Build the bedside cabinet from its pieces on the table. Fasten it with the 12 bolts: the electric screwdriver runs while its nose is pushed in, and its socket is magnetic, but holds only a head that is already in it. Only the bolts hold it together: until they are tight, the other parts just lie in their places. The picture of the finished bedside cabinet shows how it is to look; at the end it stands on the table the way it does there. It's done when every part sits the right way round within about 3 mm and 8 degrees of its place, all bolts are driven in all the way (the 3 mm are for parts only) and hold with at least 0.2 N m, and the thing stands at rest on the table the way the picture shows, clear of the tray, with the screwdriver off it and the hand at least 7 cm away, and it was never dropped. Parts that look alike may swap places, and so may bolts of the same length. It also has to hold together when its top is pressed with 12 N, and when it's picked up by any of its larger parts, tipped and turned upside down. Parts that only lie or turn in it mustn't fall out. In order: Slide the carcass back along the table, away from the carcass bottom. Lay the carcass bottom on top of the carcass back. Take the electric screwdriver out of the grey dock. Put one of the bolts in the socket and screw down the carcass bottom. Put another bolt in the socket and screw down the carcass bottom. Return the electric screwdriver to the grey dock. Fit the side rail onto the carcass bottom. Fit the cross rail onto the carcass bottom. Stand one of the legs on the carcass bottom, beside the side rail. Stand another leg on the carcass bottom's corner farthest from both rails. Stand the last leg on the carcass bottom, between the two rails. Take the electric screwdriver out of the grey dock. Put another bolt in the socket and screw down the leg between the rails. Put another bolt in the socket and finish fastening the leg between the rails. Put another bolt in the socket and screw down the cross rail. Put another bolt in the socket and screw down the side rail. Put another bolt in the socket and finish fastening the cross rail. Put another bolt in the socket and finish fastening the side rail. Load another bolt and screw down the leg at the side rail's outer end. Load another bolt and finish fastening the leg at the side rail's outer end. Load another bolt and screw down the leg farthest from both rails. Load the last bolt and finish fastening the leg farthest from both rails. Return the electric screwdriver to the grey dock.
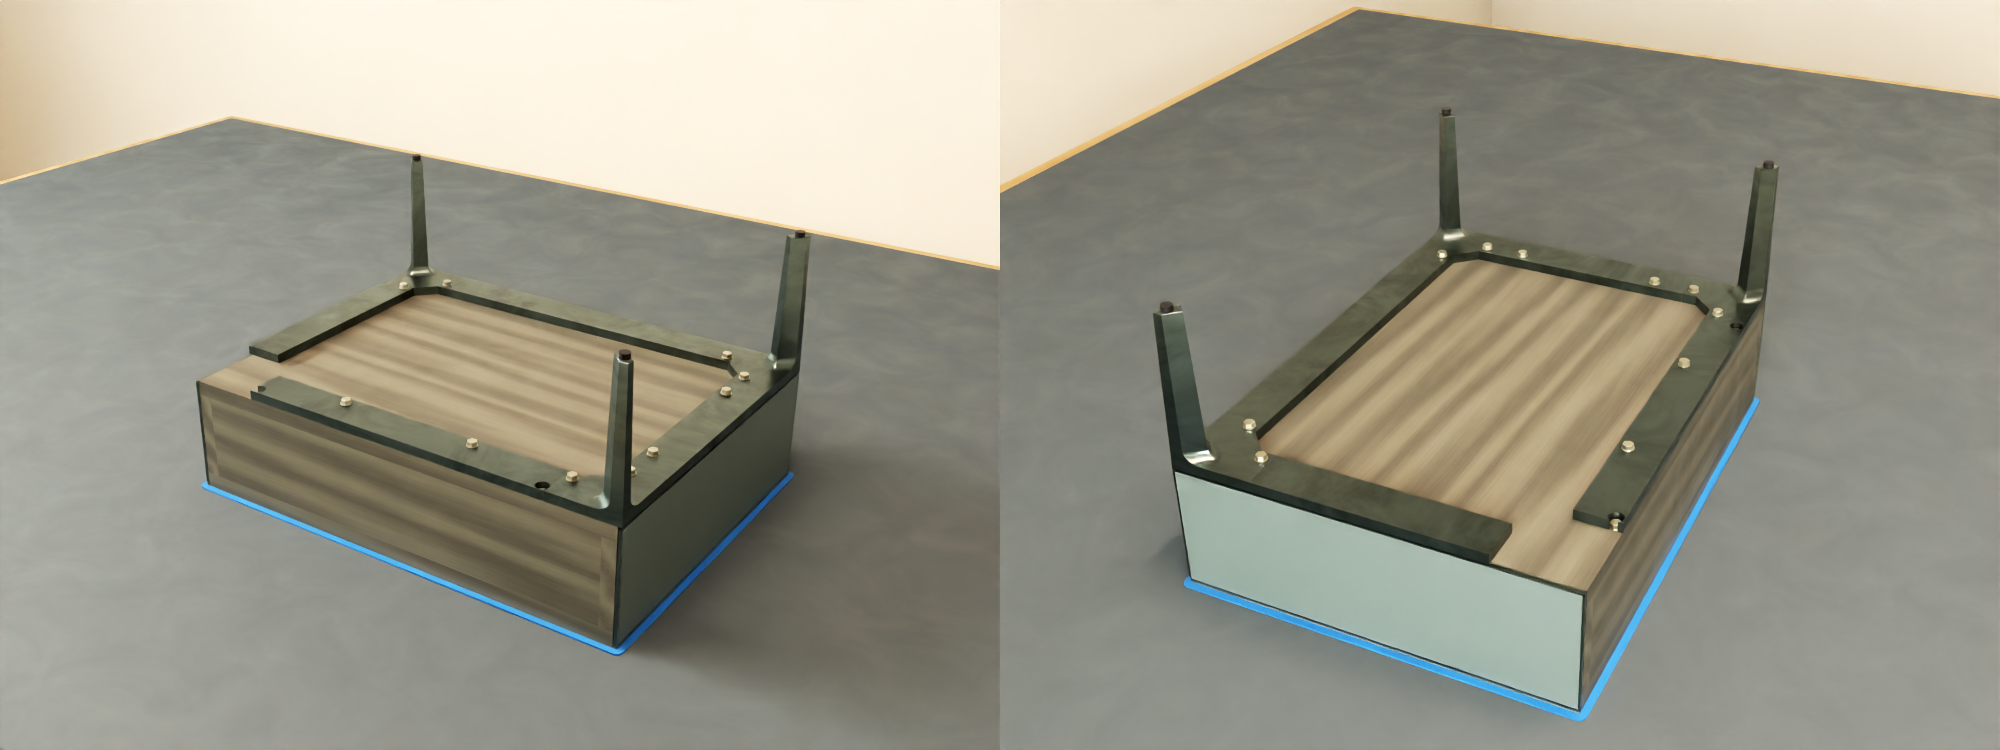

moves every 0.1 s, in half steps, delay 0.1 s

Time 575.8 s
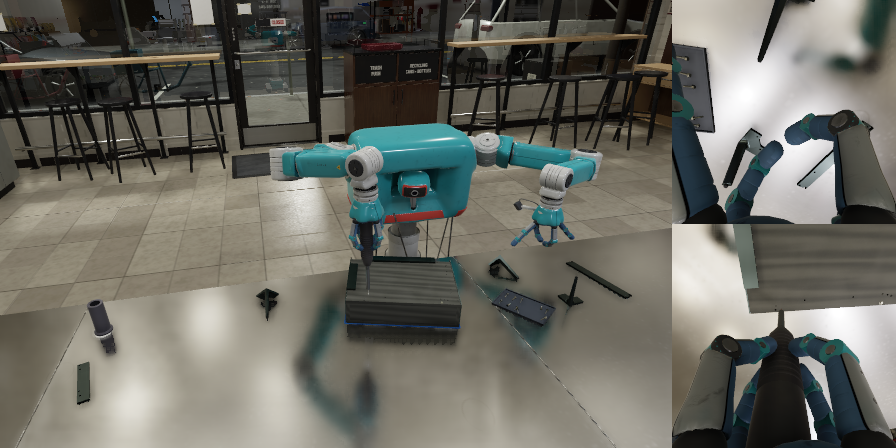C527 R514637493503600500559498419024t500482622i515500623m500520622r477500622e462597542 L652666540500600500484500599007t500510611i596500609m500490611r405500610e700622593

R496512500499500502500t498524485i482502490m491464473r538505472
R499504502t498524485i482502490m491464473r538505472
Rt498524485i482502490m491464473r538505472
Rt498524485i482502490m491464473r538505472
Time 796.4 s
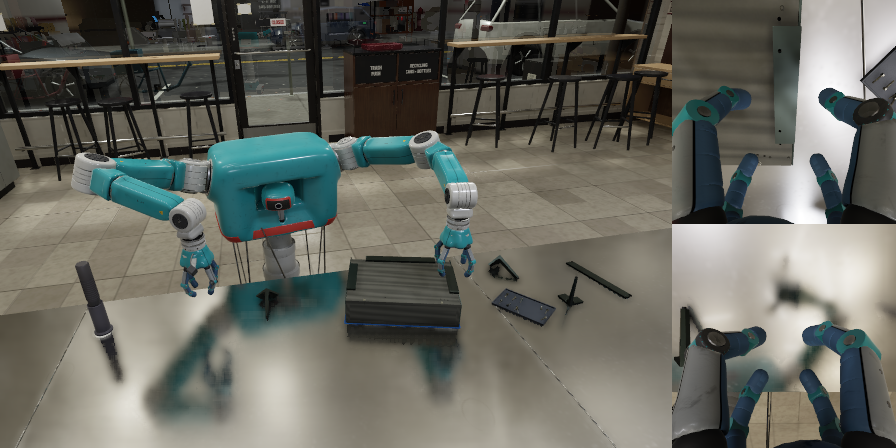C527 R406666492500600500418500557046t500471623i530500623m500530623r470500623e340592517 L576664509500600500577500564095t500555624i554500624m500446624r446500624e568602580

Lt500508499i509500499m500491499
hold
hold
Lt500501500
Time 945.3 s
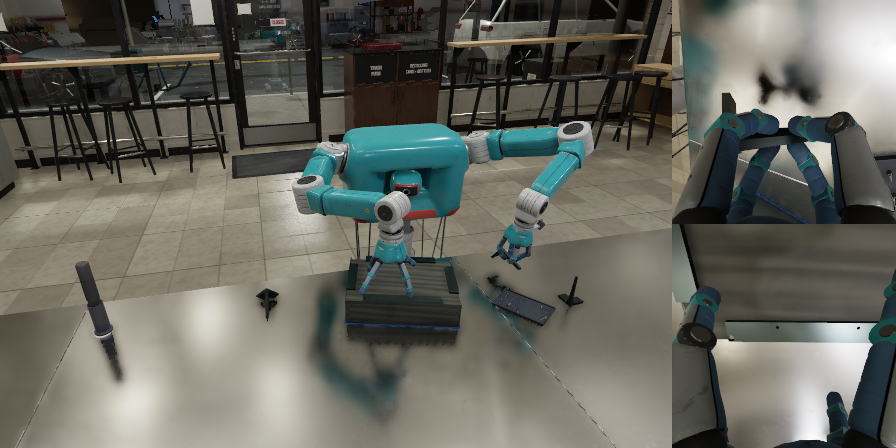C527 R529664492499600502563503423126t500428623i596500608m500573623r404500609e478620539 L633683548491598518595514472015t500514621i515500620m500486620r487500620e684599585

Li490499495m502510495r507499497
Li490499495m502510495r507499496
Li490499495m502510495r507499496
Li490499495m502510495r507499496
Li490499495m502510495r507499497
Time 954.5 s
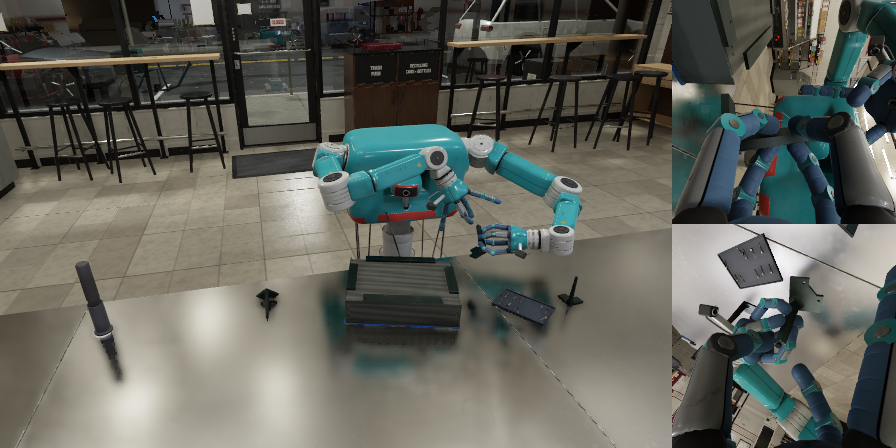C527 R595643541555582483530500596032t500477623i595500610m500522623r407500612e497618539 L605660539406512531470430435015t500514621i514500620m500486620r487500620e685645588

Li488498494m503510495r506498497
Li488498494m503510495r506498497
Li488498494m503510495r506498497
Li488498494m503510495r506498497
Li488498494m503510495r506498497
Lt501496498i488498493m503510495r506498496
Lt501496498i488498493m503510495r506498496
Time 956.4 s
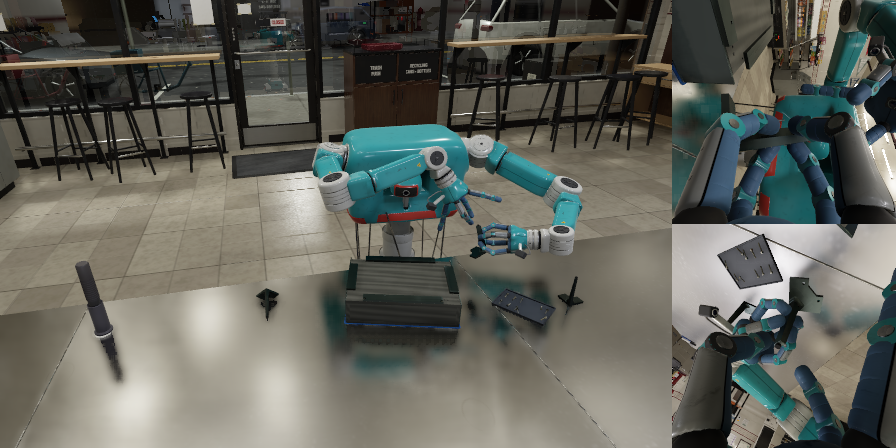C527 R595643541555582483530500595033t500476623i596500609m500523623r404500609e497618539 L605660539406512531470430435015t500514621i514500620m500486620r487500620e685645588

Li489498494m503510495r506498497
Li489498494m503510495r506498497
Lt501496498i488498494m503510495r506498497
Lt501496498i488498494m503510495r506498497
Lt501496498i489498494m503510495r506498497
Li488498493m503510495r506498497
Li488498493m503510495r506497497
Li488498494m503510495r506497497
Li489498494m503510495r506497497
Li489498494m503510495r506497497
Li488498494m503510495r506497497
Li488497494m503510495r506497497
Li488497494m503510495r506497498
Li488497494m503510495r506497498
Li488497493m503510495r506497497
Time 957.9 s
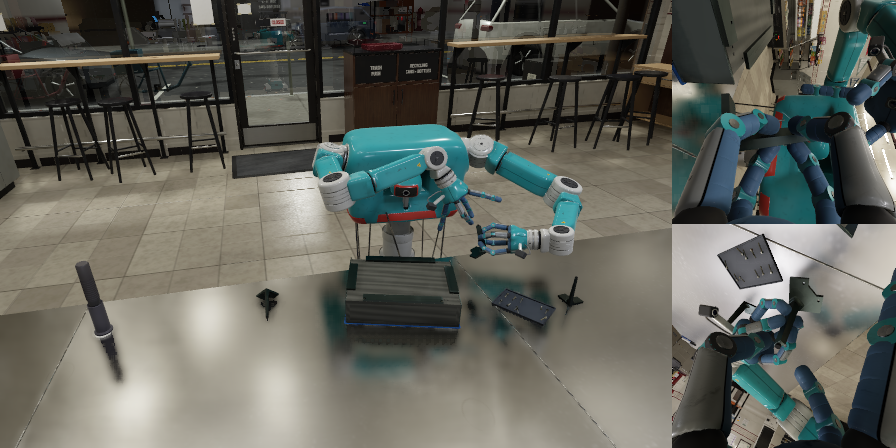C527 R595643541555582483530500595033t500476623i596500609m500523623r404500609e497618539 L605660539406512531470430435015t500514621i514500620m500486620r487500620e685645588

Li488497494m503510495r506497497
Li488497494m503510495r506497497
Li488497494m503510495r506497497
Li488497494m503510495r506497497
Li488497494m503510495r506497497
Li488497494m503510495r505497497
Li488497494m503510495r505497497
Li488497494m503510495r506497497
Li488497493m503510495r506497497
Li488497493m503510495r506497497
Li488497493m503510495r506497497
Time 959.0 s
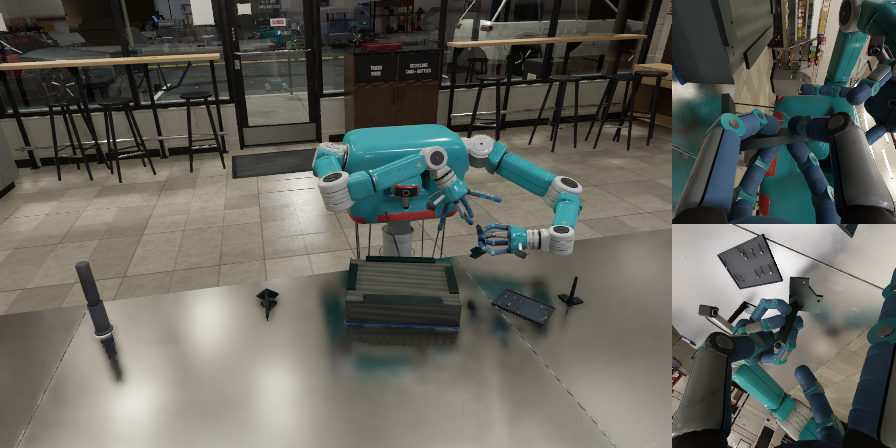C527 R595643541555582483530500595033t500476623i596500609m500523623r404500609e497618539 L605660539406512531470430435015t500514621i514500620m500486620r487500620e685645588

Li489497494m503510495r506497497
Li489497494m503510495r506497497
Li489497494m503510495r506497497
Li489497494m503510495r506497497
Li489497494m503510495r506497497
Li489497494m503510495r506497497
Li489497494m503510495r506497497
Li489497494m503510495r506497497
Li489497494m503510495r505497497
Li489497494m503510495r505497497
Li489497494m503510495r505497497
Li489497494m503510495r506497498
Li489497494m503510495r506497498
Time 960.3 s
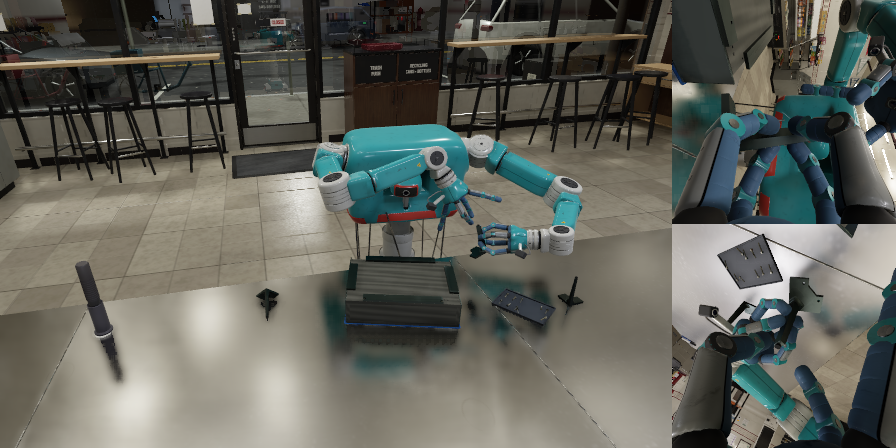C527 R595643541555582483530500595033t500476623i596500609m500523623r404500609e497618539 L605660539406512531470430435015t500514621i514500620m500486620r487500620e685645588

Li489497494m503510495r506497498
Li489497494m503510495r506497497
Li489497494m503510495r506497497
Li489497494m503510495r506497497
Li489497494m503510495r506497497
Li489497494m503510495r506497497
Li489497494m503510495r506497497
Li489497494m503510495r506497497
Li489497494m503510495r506497497
Li489497494m503510495r506497497
Li489497494m503510495r506497497
Lt501497498i489497494m503510495r506497497
Lt501497498i489497494m503510495r506497497
Li489497494m503510495r506497497
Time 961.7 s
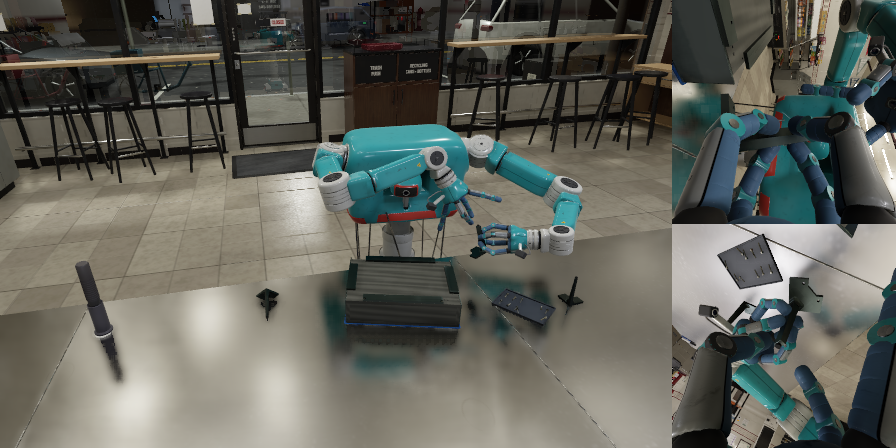C527 R595643541555582483530500595033t500476623i596500609m500523623r404500609e497618539 L605660539406512531470430435015t500514620i514500620m500486620r487500620e685645588

Li489497494m503510495r506497497
Li489497495m503510495r506497497
Li489497495m504510495r506497497
Li489497494m504510495r506497497
Li488497494m504510495r506497497
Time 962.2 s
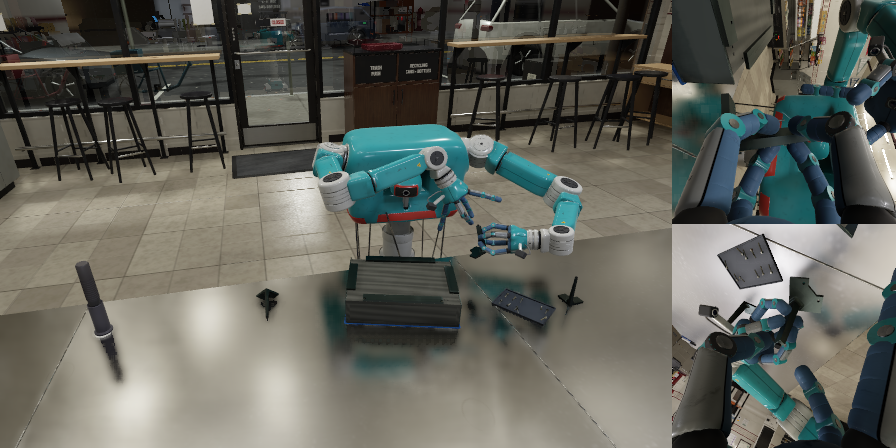C527 R595643541555582483530500595033t500476623i596500609m500523623r404500609e497618539 L605660539406512531470430435015t500515620i514500620m500486620r487500620e685645588

Li488497494m504510495r505497497
Li488497494m504510495r506497497
Li488497494m504510495r505497497
Lt501497499i488497494m504510495r505497497
Lt501497499i488497494m504510495r505497497
Lt501497499i488497494m504510495r506497498
Li488497494m504510495r505497498
Li488497494m504510495r506497498
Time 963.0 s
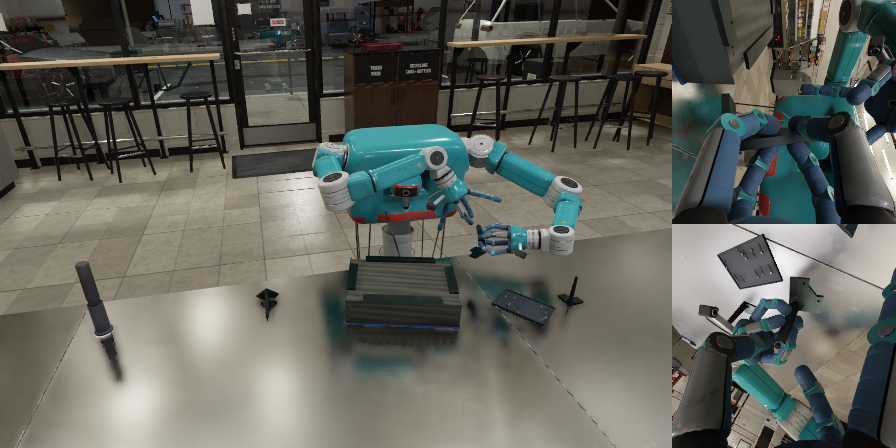C527 R595643541555582483530500595033t500476623i596500609m500523623r404500609e497618539 L605660539406512531470430435015t500515621i514500620m500486620r487500620e685645588

Lt501496498i489497494m504510495r506497497
Lt501496498i489497494m504510495r506497497
Li488497494m504510495r506497497
Li488497494m504510495r506497497
Li488497494m504510495r506497497
Li488497494m504510495r506497497
Li488497494m504510495r506497497
Li488497494m504510495r506497497
Li488497494m504510495r506497497
Li488497494m504510495r506497497
Li488497494m504510495r506497497
Li488497494m504510495r506497497
Li488497494m504510495r506497497
Li488497494m504510495r506497497
Li488497494m504510495r506497497
Li488497494m504510495r506497497
Li488497494m504510495r506497497
Li488497494m504510495r506497497
Li488497494m504510495r506497497
Li488497494m504510495r506496497
Li488497494m504510495r506496497
Li488497494m504510495r506496497
Li488497494m504510495r506496497
Li488497494m504510495r506496497
Li488497494m504510495r506496497
Li488497494m504510495r506496497
R502500501501500498500 Li488497494m504510495r506496497
R507506499 Li488497494m504510495r506496497
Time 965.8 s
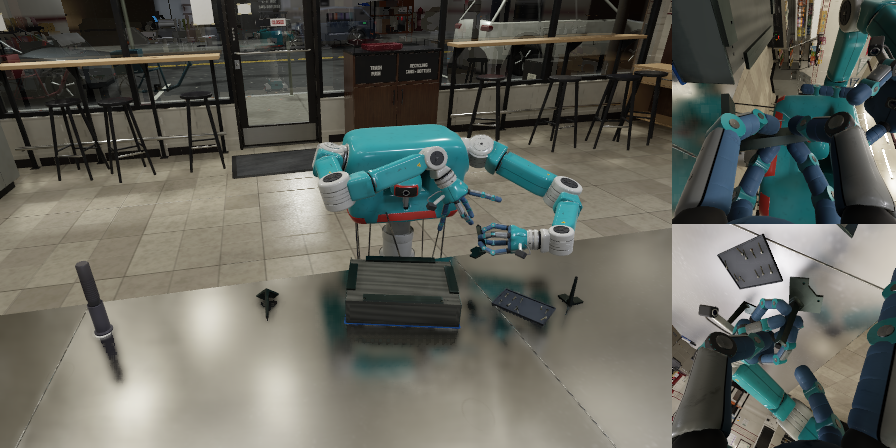C527 R595643541555582483530500595033t500476623i596500609m500523623r404500609e497618539 L605660539406512531470430435015t500514621i514500620m500486620r487500620e685645588

R513518496502502496500 Li488497494m504510495r506496497
R516526495502504496500 Li488497494m504510495r506496497
R518528496 Li488497494m504510495r506496497
R520524497501502498500 Li488497494m504510495r506496497
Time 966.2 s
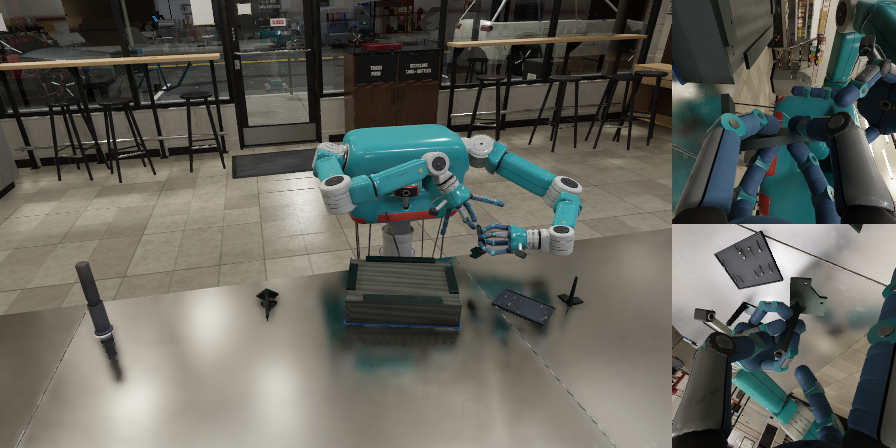C527 R598648540557581483531498595033t500476623i596500609m500523623r404500609e499622539 L605660539406512531470430435015t500514621i514500620m500486620r487500620e685645588

R517518498 Li488497494m504510495r506496497
R512512499 Li488496494m504510495r506496497
Li488496494m504510495r506496497
Li488496494m504510495r506496497
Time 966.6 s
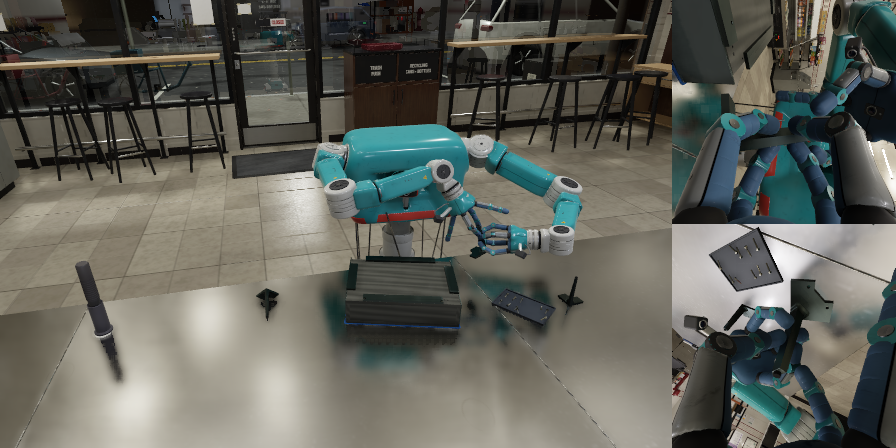C527 R602652539557580483532497595033t500476623i596500609m500523623r404500609e501624539 L605660539406512531470430435015t500514621i514500620m500486620r487500620e685645588

Rt500505500m500496500 Li488496494m504510495r506496497
Rm500495500 Li488496494m504510495r506496497
Rt500506500m500495500 Li488496494m504510495r506496497
Rt500502499m500497499 Li488496494m504510495r506496497
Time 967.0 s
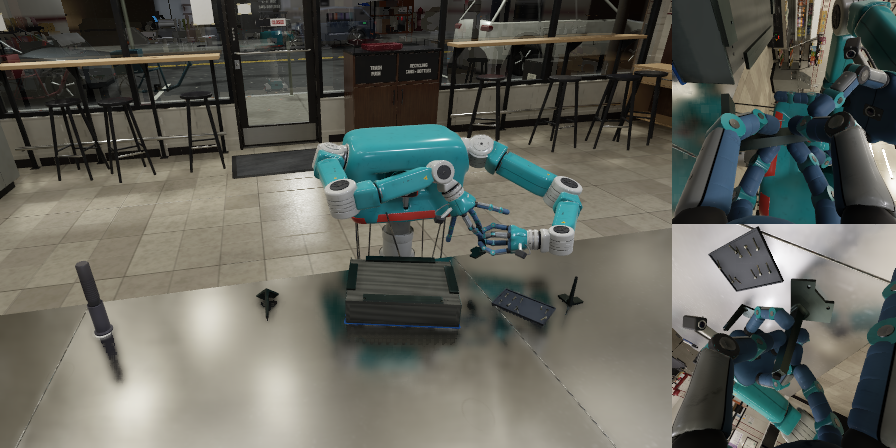C527 R602652539557580483532497595028t500480623i596500609m500521623r404500609e501624539 L605660539406512531470430435015t500514621i514500620m500486620r487500620e685645588

Rt500507497i499500501m500490496r502500502 Li488496494m504510495r506496497
Rt500512494i496500503m500483491r505500504 Lt501497499i488496494m504510495r506496497
Rt500510495i493500505m500486493 Li488496494m504510495r506496497
Rt500509496m500487493r505500504 Li488496494m504510495r506496497
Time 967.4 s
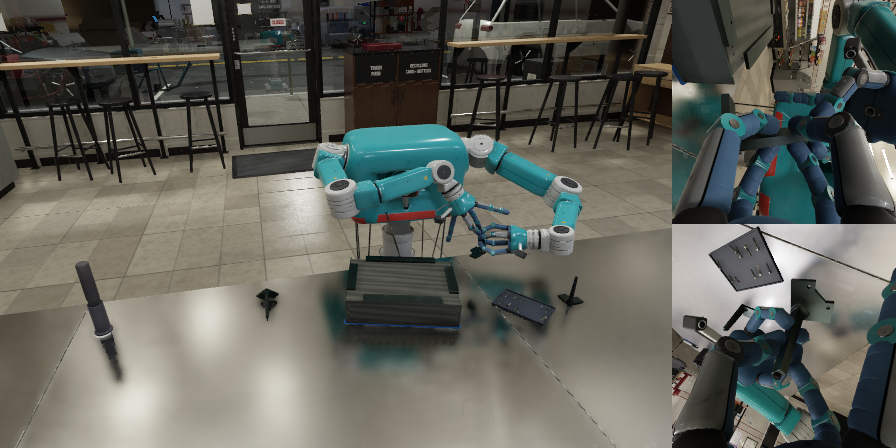C527 R602652539557580483532497595011t500487621i595500610m500512620r405500610e501624539 L605660539406512531470430435015t500514621i514500620m500486620r487500620e685645588

Rt500508496i495500504m500489494r505500504 Lt501497498i489496494m504510495r506496497
Ri494500504r505500504 Lt501497498i488496494m504510495r506496497
Rt500509495m500488493r506500504 Lt501497498i488496493m504510495r506496497
Ri494500504r506500504 Lt501497498i488496493m504510495r506496497
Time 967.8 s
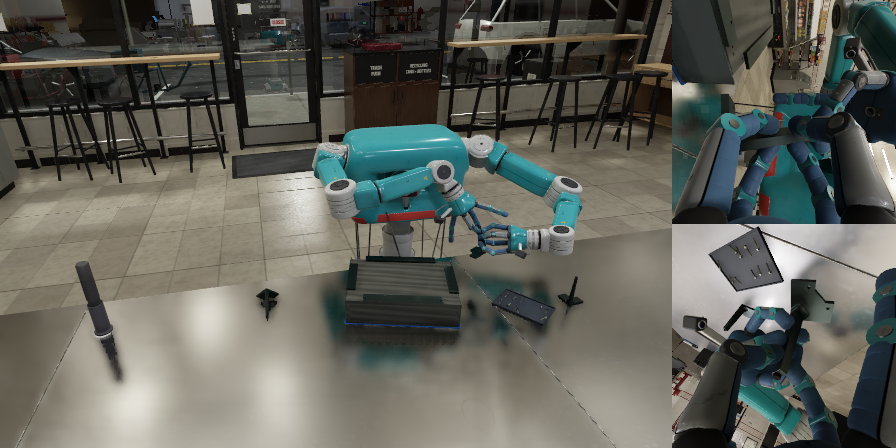C527 R602652539557580483532497595004t500491620i587500616m500508618r412500615e501624539 L605660539406512531470430435015t500515621i514500620m500486620r487500620e685645588

Ri494500503r506500504 Li488496494m504510495r506496497
Rt500509495i494500503r506500503 Lt501497499i490496495m504510496r506496497
Ri494500503 Lt501497499i490496495m504510496r506496497
Ri495500503 Lt501497499i489496494m504510495r506496497
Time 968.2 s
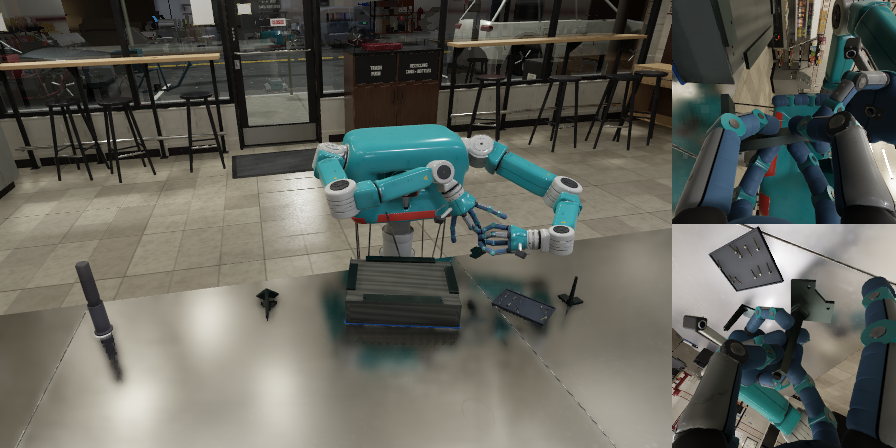C527 R602652539557580483532497595003t500491620i580500620m500507618r419500620e501624539 L605660539406512531470430435015t500515621i514500620m500486621r487500620e685645588

Rm500487493r504500502 Li488496494m504510495r506496497
Rr504500502 Li488496494m504510495r506496497
Rt500510495 Lt501497498i489496494m504510495r506496497
Rm500487492 Li489496494m504510495r505496497
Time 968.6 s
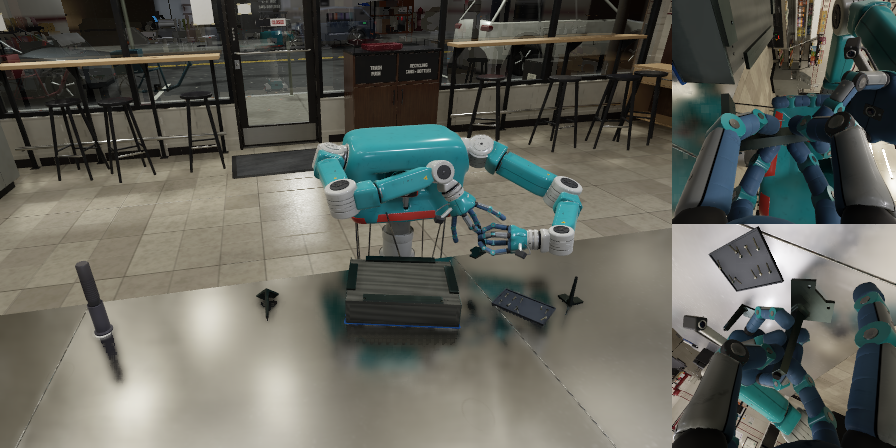C527 R602652539557580483532497595003t500491620i576500622m500507619r424500622e501624539 L605660539406512531470430435015t500515621i514500620m500486621r487500620e685645588

Rt500511494 Li488496494m504510495r505496497
Rm500486492 Lt501497499i488496494m504510495r505496497
Lt501497499i488496494m504510495r505496497
Rm500486491 Lt501497499i488496494m504510495r505496497
Rt500511493m500485491 Li488496493m504510494r505496497
Lt501497498i488496493m504510494r505496497
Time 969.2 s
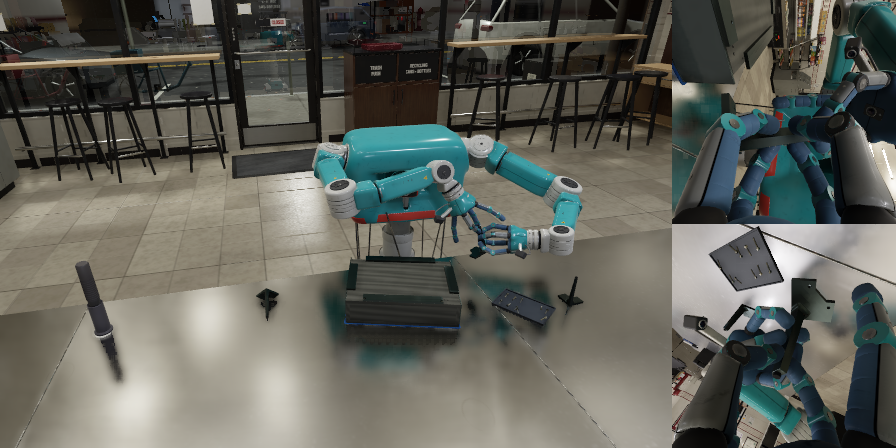C527 R602652539557580483532497595003t500491621i575500622m500507620r424500622e501624539 L605660539406512531470430435015t500515621i514500620m500486621r487500620e685645588

Li489496494m504510495r505496498
Lt501497499i490496495m504509496r505496498
Lt501497499i489496495m504509496r505496498
Lt501497499i488496494m504511495r505496497
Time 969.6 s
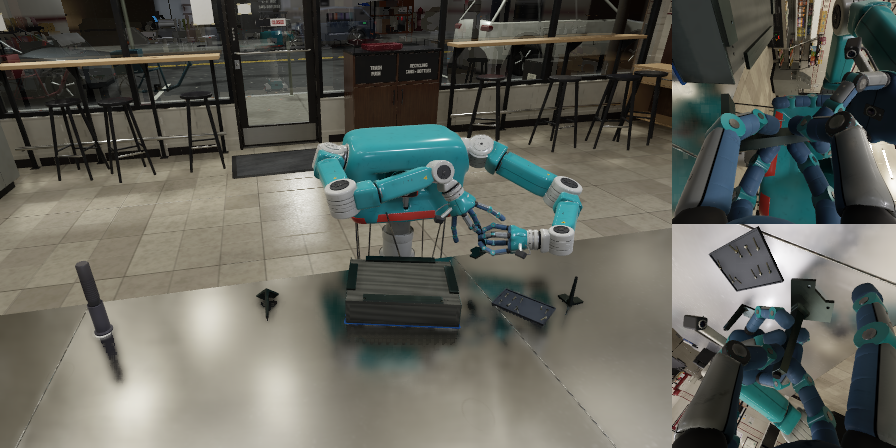C527 R602652539557580483532497595003t500491621i575500622m500507620r424500622e501624539 L605660539406512531470430435015t500515621i514500620m500486620r487500620e685645588

Lt501497498i488496493m504511494r505496497
Lt501497498i488496493m504511494r505496497
Lt501497499i488496494m504510495r505496498
Lt501497499i490496495m504509496r505496498
Lt501497499i490496495m504509496r505496498
Lt501497498i488496493m504510494r505496497
Lt501497498i488496493m504511494r505496497
Lt501497498i488496493m504511494r505496497
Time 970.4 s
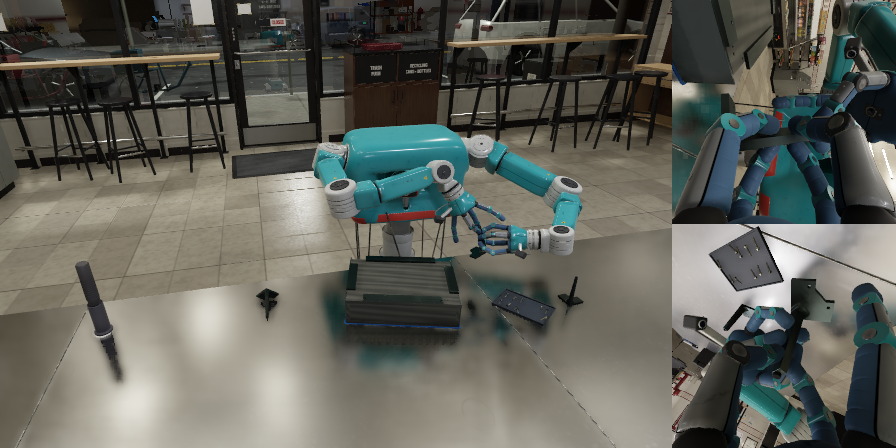C527 R602652539557580483532497595003t500491621i575500622m500507620r424500622e501624539 L605660539406512531470430435015t500514621i514500620m500486620r487500620e685645588

Lt501498499i491497496m503508497r504497498
Lt500499500i497499499m501503499r502499500
Lt500501500i501500500m500499500r499500500
Lt500502500i502500500m500498500r498500500
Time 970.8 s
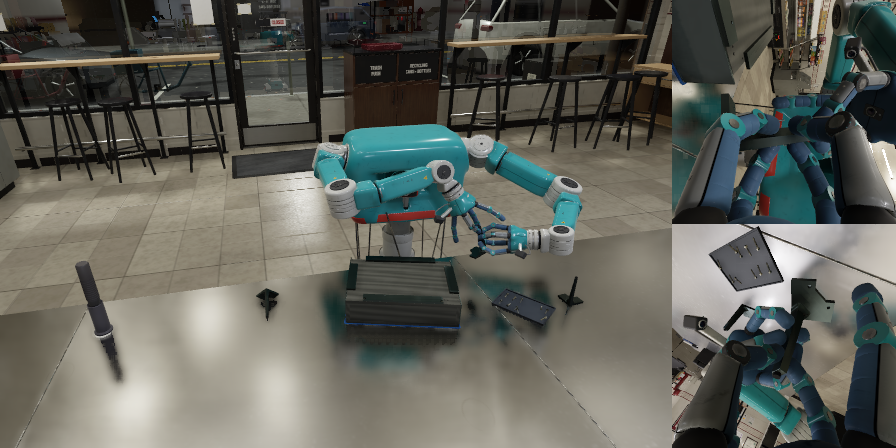C527 R602652539557580483532497595003t500491621i575500622m500507620r424500622e501624539 L605660539406512531470430435016t500515621i515500621m500485621r486500620e685645588

Lt500503500i503500500m500497500r497500500
Lt500504500i503500500m500496500r496500500
Lt500508501i508500501m500491501r491500502
Lt500508502i508500502m500491502r491500503
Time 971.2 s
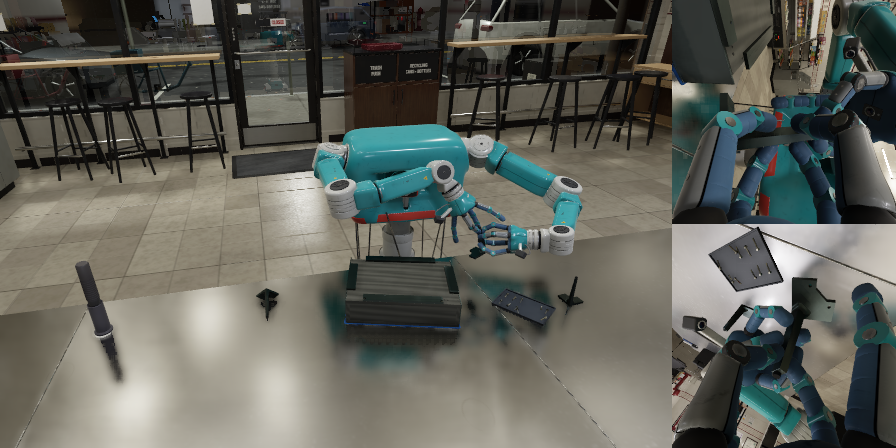C527 R602652539557580483532497595003t500491621i575500622m500507620r424500622e501624539 L605660539406512531470430435024t500519621i518500621m500482621r483500620e685645588

Lt500507502i507500502r492500503
Rm500485490 Li505500501m500496501r494500501
L502498501r496500501
L511496497t500501500m500498500
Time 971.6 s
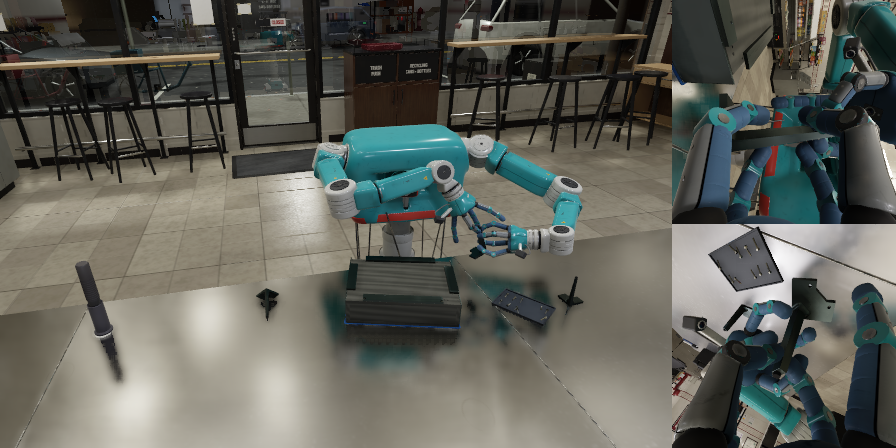C527 R602652539557580483532497595003t500491621i575500622m500507620r424500622e501624539 L605660539406512531470430435039t500526623i526500623m500474623r474500623e685645588

L523494491
L541490485502498496500t500501500
L557488482506496492500r501500500
L558492479516492477500r501500500
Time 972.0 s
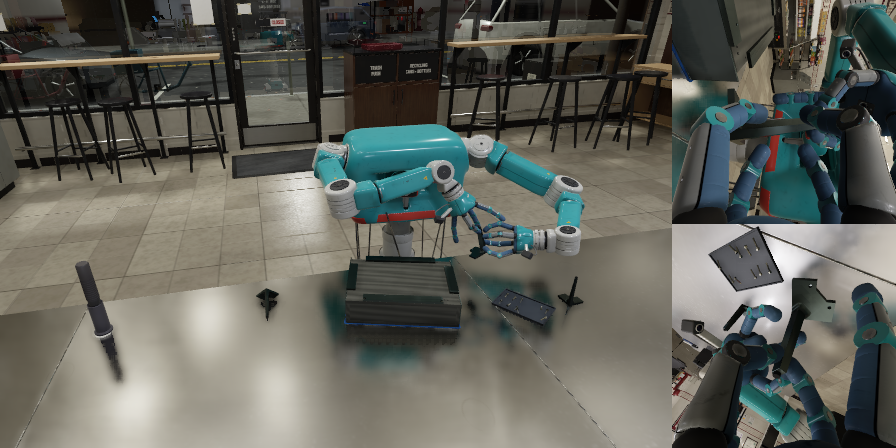C527 R602652539557580483532497595003t500491621i575500622m500507620r424500622e501624539 L612659536406513530469432434042t500527623i527500623m500472623r473500623e686643588

R500498500 L550500477529486461500e511446497
R496496491500502500500 L544502476536482453500t500497499i495500499m500505499r506500498
R490494481501506503500 L541502478537480451500t500493498i490500497m500510497r511500496
R477494457503514506500 L539504477537480450500t500489496i485500495m500515495r515500494
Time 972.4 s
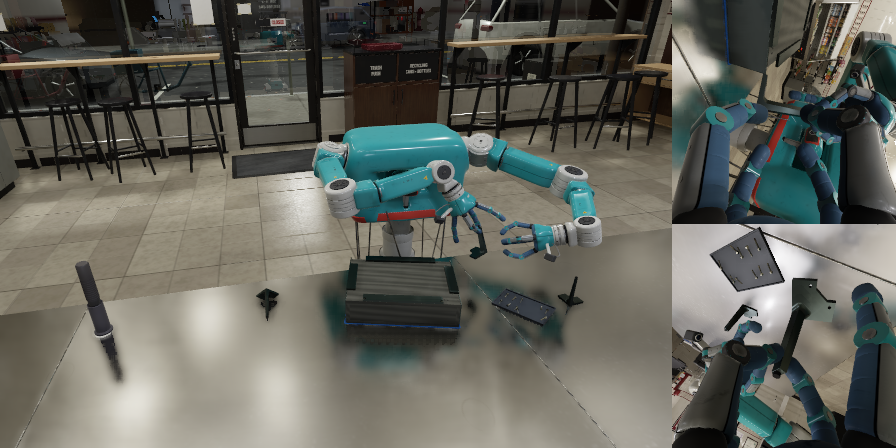C527 R601652538557581482533497594003t500491621i575500622m500507620r424500622e500623539 L623659531409534525462459417039t500526622i526500622m500474622r476500622e688631587

R467492433506520510500 L538502475537480450500t500493498i491500497m500509497r509500497
R462492422508524511500 L538502475534474452500t500505502i507500503m500494503r492500503
R465488416507526513500 L540502476529470452500t500507503i510500504
R463484415507526513500 L542500477527464453500
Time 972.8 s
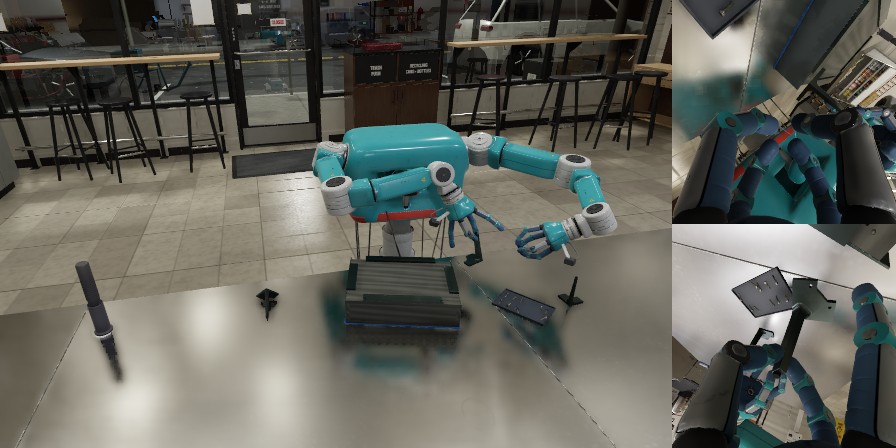C527 R594651522547585478548496588003t500491621i575500622m500507620r424500622e498619539 L632661525422559522470497405028t500522621i519500621m500481621r482500621e686621584

R460482416509526514500 L539500477524460454500
R457484414509526514500 L538500479524460454500
R458486415507526513500 L540500480523458456500m500501500
R458490415507526513500 L541502478520456456500m500501500r501500500
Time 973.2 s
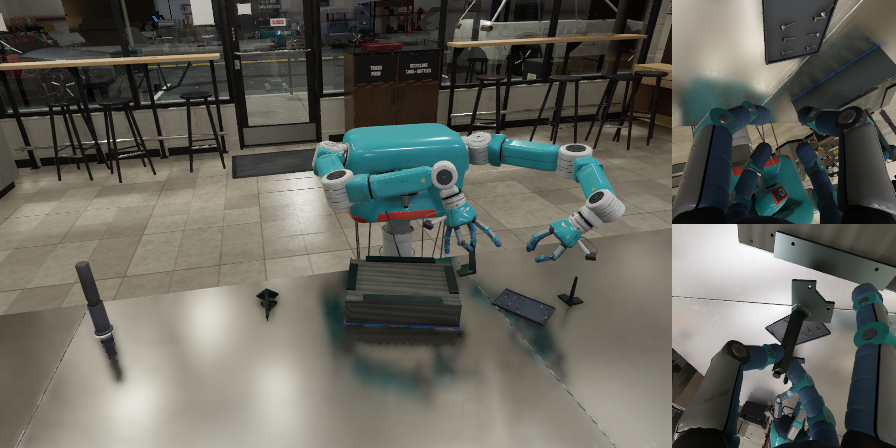C527 R585649503534591476565496576003t500491621i575500622m500507620r424500622e501615539 L641662520441579515503521402037t500525623i525500623m500475623r475500623e685613583

R460490416506526514500 L542504477518456457500r499500500
R472496436503520511500 L539504477512452459500t500497499i495500498m500506498r505500498
R483504459502512505500 L538504479505448460500t500493498i489500497m500511496r510500497
R490510481501506503500 L539502482502446461500t500490496i485500494m500515493r515500494e493466501
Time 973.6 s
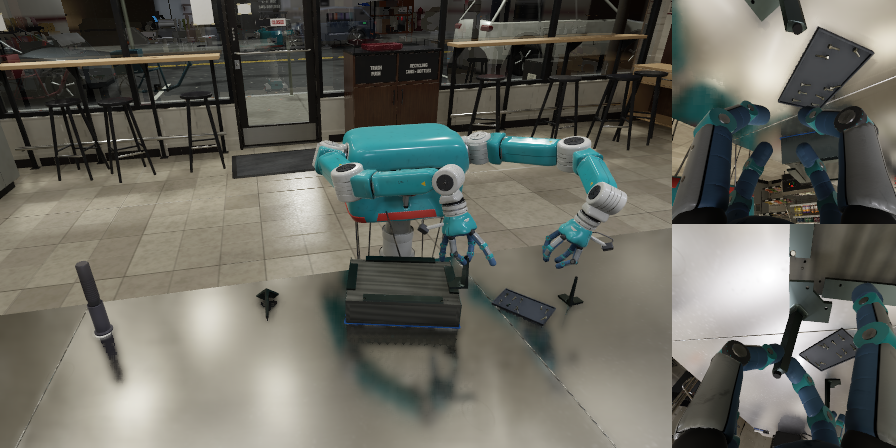C527 R577648487522595476576499565003t500491621i575500622m500507620r424500622e508611541 L651664514464593508544525414033t500524622i523500622m500478622r476500622e683607581

R497512494 L540500480502448462500t500493498i490500497m500509497r510500497
R500508500 L535502480501450464500t500505502i507500503m500492503r493500503
L533504481501454469500m500488505
L523502485500466475500r490500504
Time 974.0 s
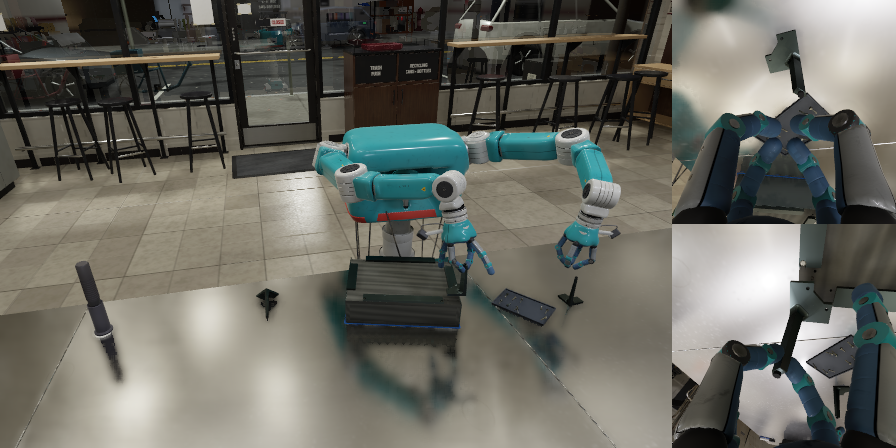C527 R577651485521595476577499563003t500491621i575500622m500507620r424500622e509612541 L660666509490599501578509438022t500520621i516500621m500484621r483500621e679601579

R499496502 L514500491499478484500t500502501
L506498497499490493500
hold
hold
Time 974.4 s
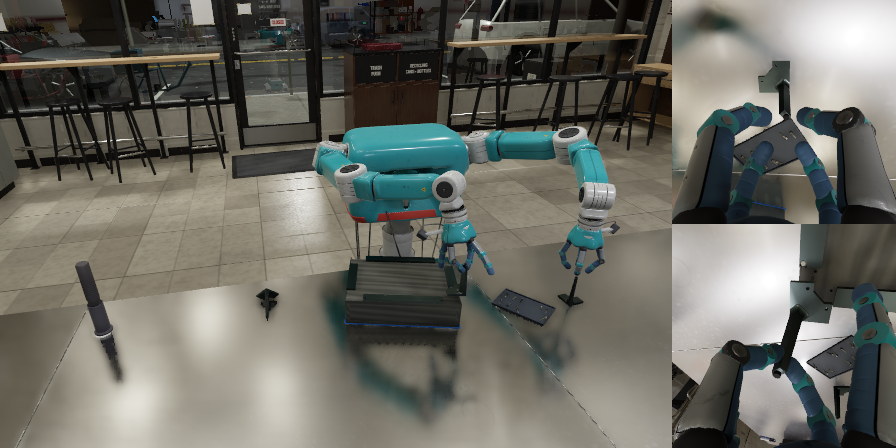C527 R576651485521595476577499563003t500491621i575500622m500507620r424500622e508612541 L663666507500600500587500450034t500524623i523500623m500477623r476500623e678601578

hold
hold
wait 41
Rt500511494
hold
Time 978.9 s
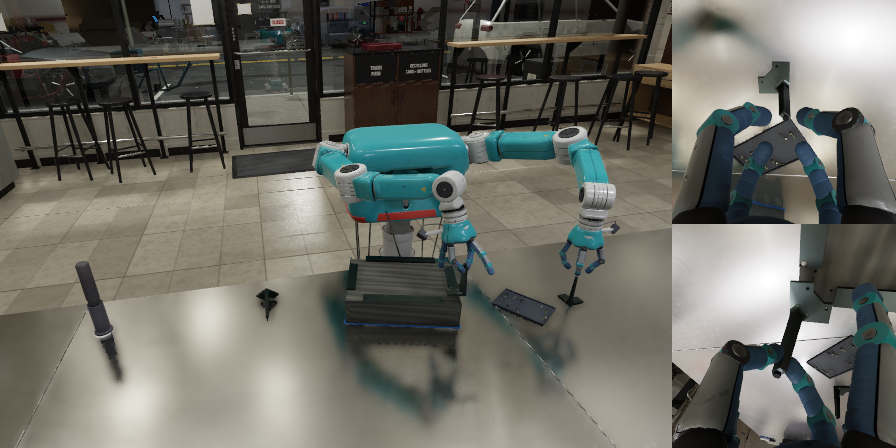C527 R576651485521595476577499563003t500491621i575500622m500507620r424500622e508612541 L663666507500600500587500450034t500524623i523500623m500477623r476500623e678601578

hold
Rt500512493
hold
Rm500484490
hold
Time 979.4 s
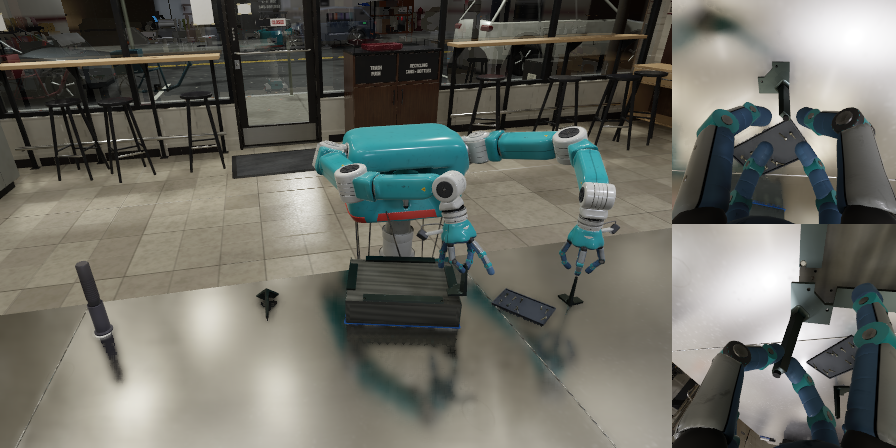C527 R576651485521595476577499563003t500491621i575500622m500507620r424500622e508612541 L663666507500600500587500450034t500524623i523500623m500477623r476500623e678601578

hold
hold
hold
hold
hold
hold
hold
hold
hold
hold
hold
hold
hold
hold
hold
hold
hold
hold
Rm500485490
hold
hold
hold
hold
hold
hold
hold
hold
hold
hold
hold
hold
hold
hold
hold
hold
hold
hold
hold
hold
hold
hold
hold
hold
hold
hold
hold
hold
hold
hold
hold
hold
hold
hold
hold
Rt500513492
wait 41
Rm500485491
hold
hold
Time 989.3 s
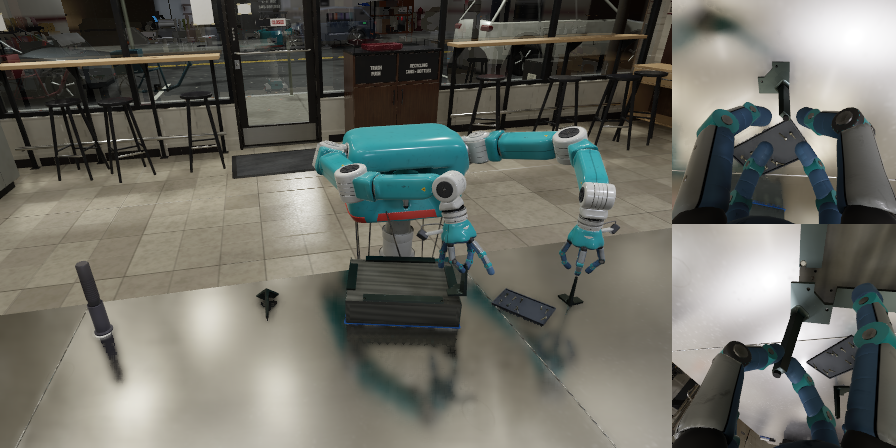C527 R576651485521595476577499563003t500491621i575500622m500507620r424500622e508612541 L663666507500600500587500450034t500524623i523500623m500477623r476500623e678601578

Rm500485490
hold
hold
hold
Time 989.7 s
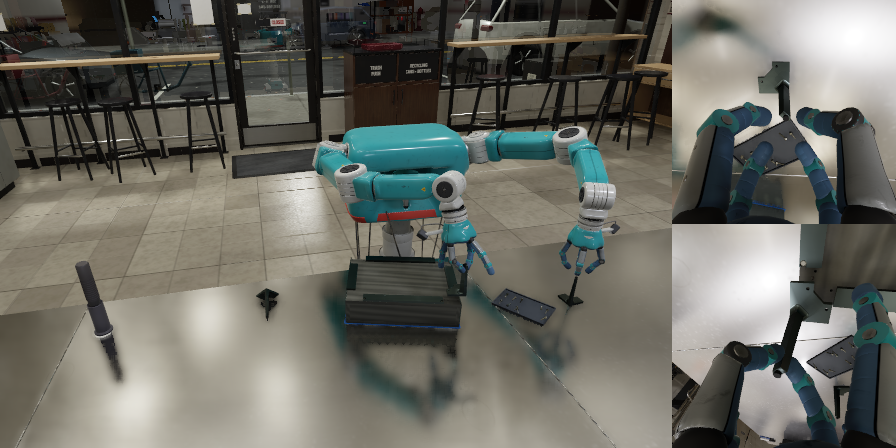C527 R576651485521595476577499563003t500491621i575500622m500507620r424500622e508612541 L663666507500600500587500450034t500524623i523500623m500477623r476500623e678601578

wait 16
Rm500484490
hold
hold
hold
hold
hold
hold
hold
hold
hold
hold
hold
hold
hold
Rt500512493
R499498502
R497500501499502502500
R497506501t500512492
R500510504500500504500
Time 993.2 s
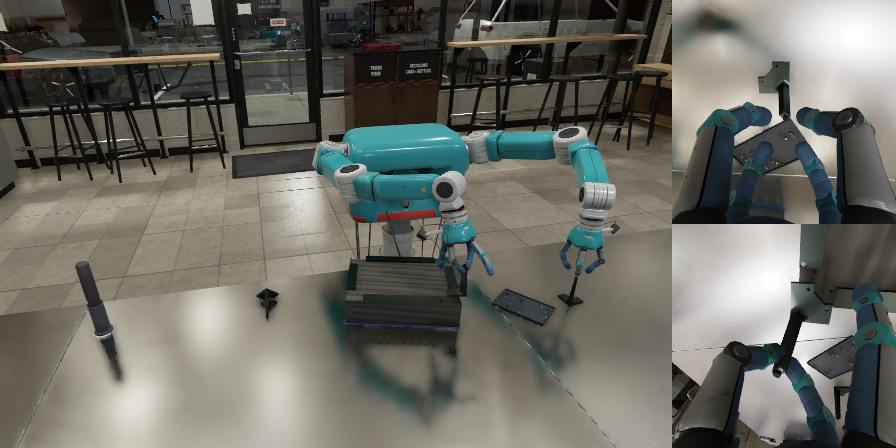C527 R576651485520595475578500563003t500491621i575500622m500507620r424500622e508613541 L663666507500600500587500450034t500524623i523500623m500477623r476500623e678601578

R500514504500502504500
R499514502500502504500
R499514502500502504500
R501508503
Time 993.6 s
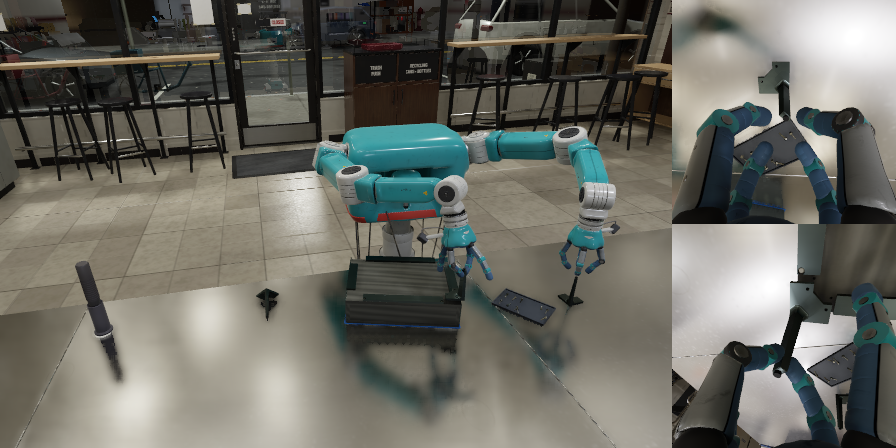C527 R576655485516595475578503562003t500491621i575500622m500507620r424500622e510614541 L663666507500600500587500450034t500524623i523500623m500477623r476500623e678601578

R501504503
hold
hold
hold
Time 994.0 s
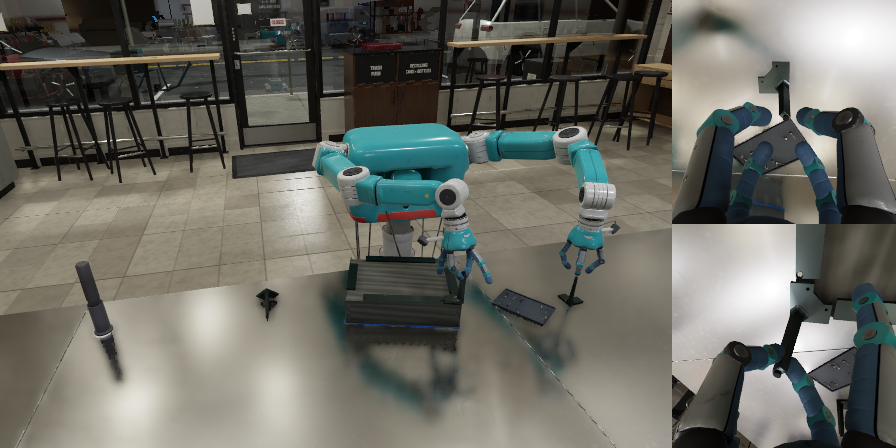C527 R576656485516596475579503562003t500491621i575500622m500507620r424500622e510615541 L663666507500600500587500450034t500524623i523500623m500477623r476500623e678601578

hold
Rm500484489
hold
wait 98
R501500503
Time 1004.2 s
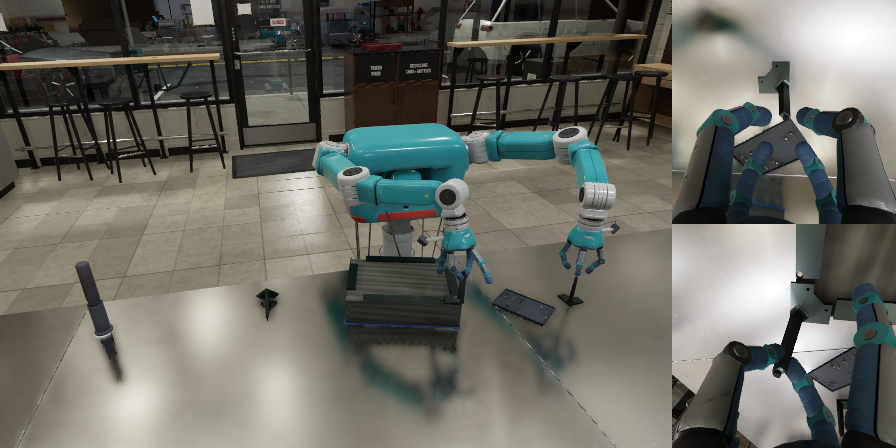C527 R576656485516596475579503562003t500491621i575500622m500507620r424500622e510615541 L663666507500600500587500450034t500524623i523500623m500477623r476500623e678601578

R500502504
R497502505
R495498506
R495498506
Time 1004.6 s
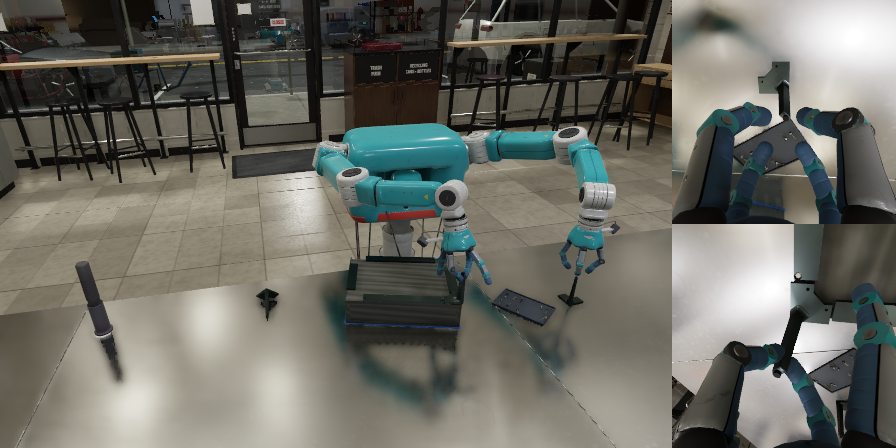C527 R576657486516596475579503562003t500491621i575500622m500507620r424500622e509615541 L663666507500600500587500450034t500524623i523500623m500477623r476500623e678601578

R496498507
hold
R498498504
Rt500510494m500486491
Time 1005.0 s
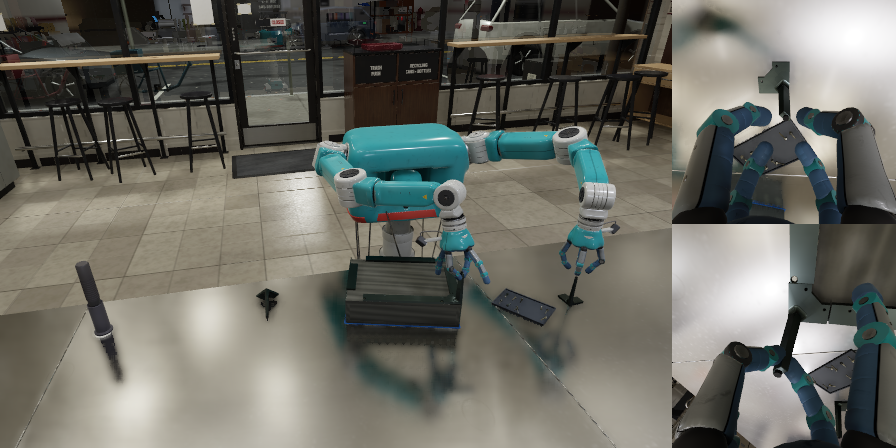C527 R575658486516596475579503562000t500493620i575500622m500506619r424500622e508616541 L663666507500600500587500450034t500524623i523500623m500477623r476500623e678601578

R499500502
hold
R499502502
R499504502
